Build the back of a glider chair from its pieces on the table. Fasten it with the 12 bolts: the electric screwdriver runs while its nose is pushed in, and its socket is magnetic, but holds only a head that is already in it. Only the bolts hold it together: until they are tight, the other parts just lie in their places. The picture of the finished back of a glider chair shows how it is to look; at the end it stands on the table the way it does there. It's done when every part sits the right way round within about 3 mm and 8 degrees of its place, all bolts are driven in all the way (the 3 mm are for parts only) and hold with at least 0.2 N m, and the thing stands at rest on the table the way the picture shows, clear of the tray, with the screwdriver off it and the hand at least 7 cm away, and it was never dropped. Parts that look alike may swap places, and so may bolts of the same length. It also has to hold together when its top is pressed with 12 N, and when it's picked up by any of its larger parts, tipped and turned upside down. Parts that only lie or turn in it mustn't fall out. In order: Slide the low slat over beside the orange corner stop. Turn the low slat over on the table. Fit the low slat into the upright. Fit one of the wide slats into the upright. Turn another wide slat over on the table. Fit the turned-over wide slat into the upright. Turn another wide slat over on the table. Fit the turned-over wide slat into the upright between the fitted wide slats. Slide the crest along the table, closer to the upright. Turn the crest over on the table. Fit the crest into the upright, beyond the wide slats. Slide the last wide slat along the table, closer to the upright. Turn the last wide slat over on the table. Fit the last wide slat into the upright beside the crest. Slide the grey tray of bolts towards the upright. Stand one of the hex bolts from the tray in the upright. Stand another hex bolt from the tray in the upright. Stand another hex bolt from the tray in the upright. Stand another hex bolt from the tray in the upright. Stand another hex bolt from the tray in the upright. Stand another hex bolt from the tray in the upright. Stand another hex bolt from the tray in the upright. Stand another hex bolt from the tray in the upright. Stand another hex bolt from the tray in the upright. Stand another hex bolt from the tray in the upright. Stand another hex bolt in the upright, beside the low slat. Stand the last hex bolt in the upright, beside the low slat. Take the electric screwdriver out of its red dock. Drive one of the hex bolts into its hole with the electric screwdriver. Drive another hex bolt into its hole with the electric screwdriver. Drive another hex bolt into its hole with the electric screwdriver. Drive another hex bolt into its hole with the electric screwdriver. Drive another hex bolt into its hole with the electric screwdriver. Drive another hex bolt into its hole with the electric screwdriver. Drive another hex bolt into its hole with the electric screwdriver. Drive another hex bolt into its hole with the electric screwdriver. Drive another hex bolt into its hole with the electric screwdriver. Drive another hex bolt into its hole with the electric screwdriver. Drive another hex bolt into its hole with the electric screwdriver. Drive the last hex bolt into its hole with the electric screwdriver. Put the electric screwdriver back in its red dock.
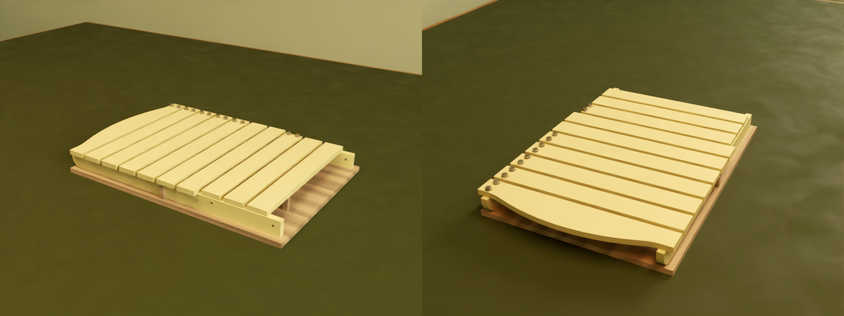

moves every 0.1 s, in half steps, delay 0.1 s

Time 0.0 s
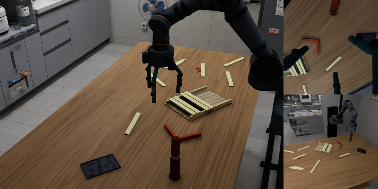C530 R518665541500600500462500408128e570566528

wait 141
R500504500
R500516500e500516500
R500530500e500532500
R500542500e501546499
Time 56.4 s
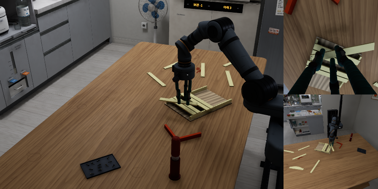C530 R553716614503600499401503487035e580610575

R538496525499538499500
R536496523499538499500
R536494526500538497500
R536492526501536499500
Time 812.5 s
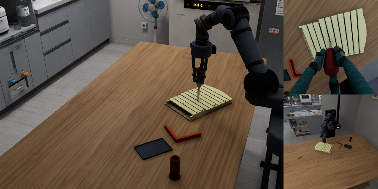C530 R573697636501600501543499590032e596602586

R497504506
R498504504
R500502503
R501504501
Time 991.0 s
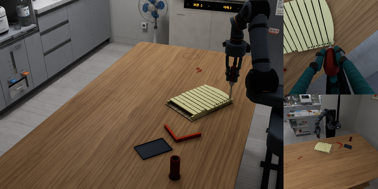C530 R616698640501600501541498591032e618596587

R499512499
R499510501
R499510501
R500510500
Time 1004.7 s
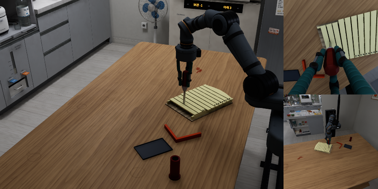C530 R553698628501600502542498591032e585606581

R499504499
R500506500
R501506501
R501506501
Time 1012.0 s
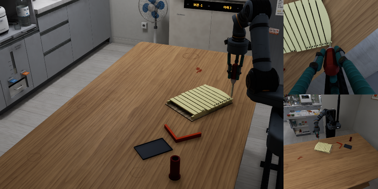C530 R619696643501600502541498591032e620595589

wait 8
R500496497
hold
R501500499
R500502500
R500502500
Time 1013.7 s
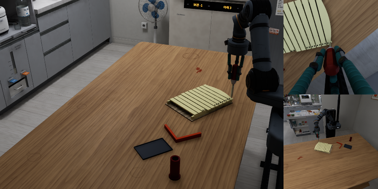C530 R619696643501600502541498591032e620595589

R500502500
R500502500
R500502500
R500502500
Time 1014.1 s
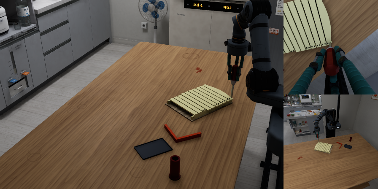C530 R619697643501600502541498591032e620596589

R500502500
R500498500
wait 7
R500502500
R499508499
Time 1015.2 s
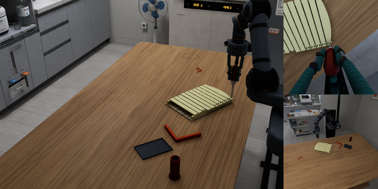C530 R619698643501600502541498591032e620596589

R499512499
R500512500
R500510500
R500510500
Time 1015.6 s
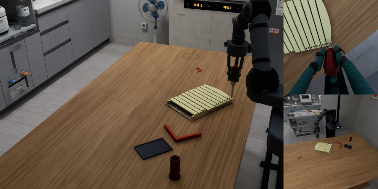C530 R619699643501600502541498591032e619596590

R500510500
R500512500
hold
R500514500
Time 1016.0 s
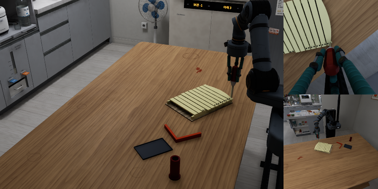C530 R619699643501600502541498591032e619596590

hold
hold
hold
hold
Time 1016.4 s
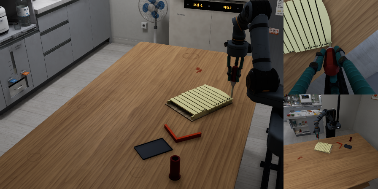C530 R619699643501600502541498591032e619597590

hold
hold
hold
R500514500
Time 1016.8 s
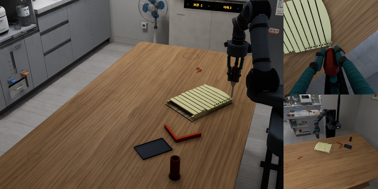C530 R619699643501600502541498591032e619597590

hold
hold
hold
hold
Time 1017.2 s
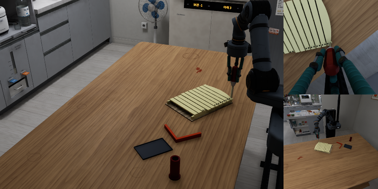C530 R619699643501600502541498591032e619597590

hold
hold
hold
hold
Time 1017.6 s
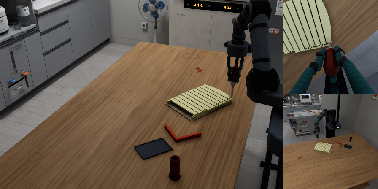C530 R619699643501600502541498591032e619597590

hold
hold
hold
R500512500
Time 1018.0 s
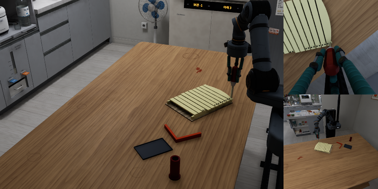C530 R619699643501600502541498591032e619597590

R500514500
hold
hold
hold
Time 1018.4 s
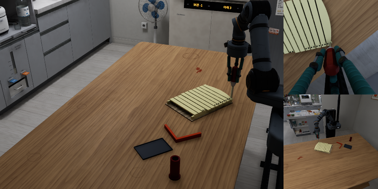C530 R619699643501600502541498591032e619597590

hold
R500514500
hold
hold
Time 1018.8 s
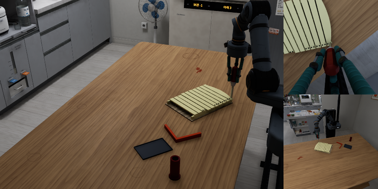C530 R619700643501600502541498591032e619597590

hold
R500514500
hold
hold
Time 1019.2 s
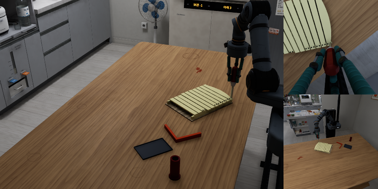C530 R619700643501600502541498591032e619597590

hold
R500514500
hold
hold
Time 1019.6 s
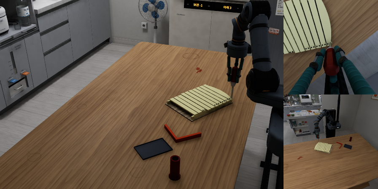C530 R619700643501600502541498591032e619597590

R500514500
hold
hold
hold
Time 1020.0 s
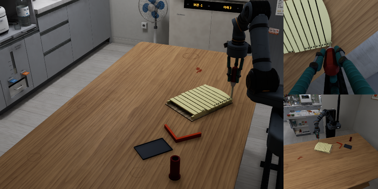C530 R619700643501600502540498592032e619597590

hold
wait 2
R501516499
hold
hold
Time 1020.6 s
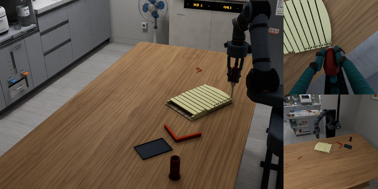C530 R619700643501600502540498591032e619597590

hold
hold
hold
hold
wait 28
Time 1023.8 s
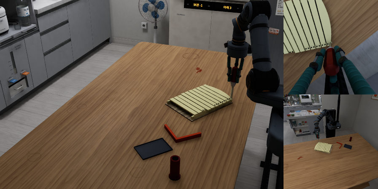C530 R619700643501600502541498591032e619597590

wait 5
R499514499
R500512500
R500510500
R500504500499502499500
R499500501497500497500
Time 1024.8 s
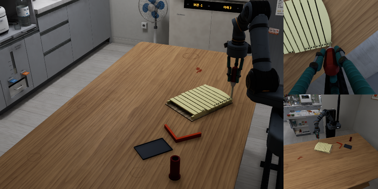C530 R619700643501600502541498591032e619597590

R496500507493500496500
R493502510489500494500
R490504512487500493500
R488504514488500490500
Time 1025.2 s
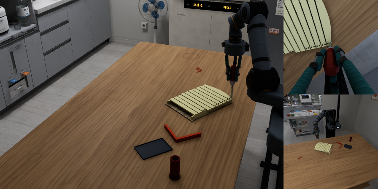C530 R618699645506600495541502591032e618599594

R488506514488500490500
R488506514487500493500
R490506512487500493500
R490506512487500493500
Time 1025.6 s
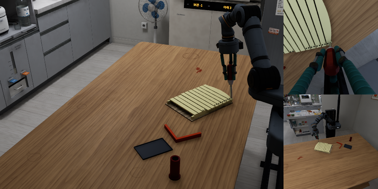C530 R615699648514598485541509591032e615605603

R490506512489500491500
R490506512490500493500
R493504510492500494500
R496502507494502497500
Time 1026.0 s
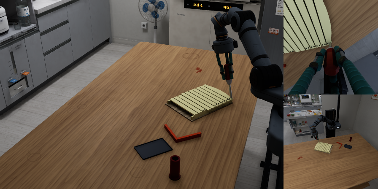C530 R613700650521595476542514590032e612613612

R497500506496500498500
R497498503
R499494501500500500500
R499488501
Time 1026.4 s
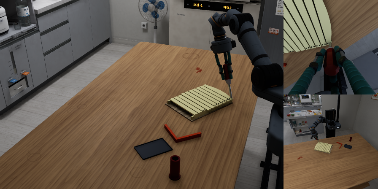C530 R613701651522594473542516589032e612617616

R499482501
R496478498
R485474492503500503500
R468468486507500504500
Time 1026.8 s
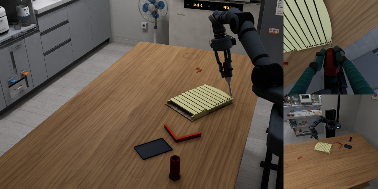C530 R612697651521594473542516589032e612616616

R448462477511500506500
R434460474514500509500
R427458473517500512500
R427458473517500512500
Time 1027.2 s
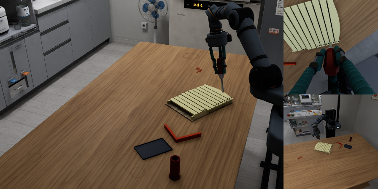C530 R600689647516597482542510590032e608608607

R427456473517500512500
R427456473515500513500
R431458471514500512500
R440464474514500509500
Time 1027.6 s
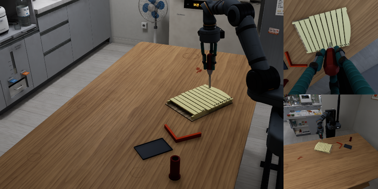C530 R584680641506600495541502591032e604600593

R455474482510500507500
R472482488505500506500
hold
hold
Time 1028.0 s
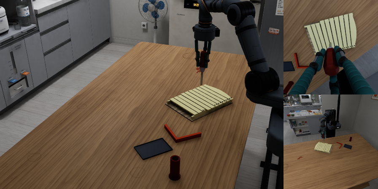C530 R575675637501600501541498591032e601596584

R500498500
hold
hold
hold
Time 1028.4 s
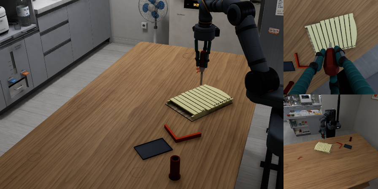C530 R575675637501600501541498591032e601596584

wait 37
R499498493
R495500480
R487500460
R479502437501500499500
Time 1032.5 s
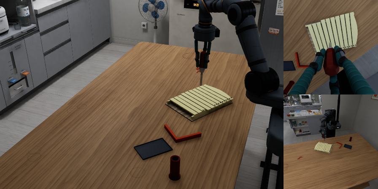C530 R575675635501600501541498591032e601596582

R474500420
R474500409
R473500404
R470500404
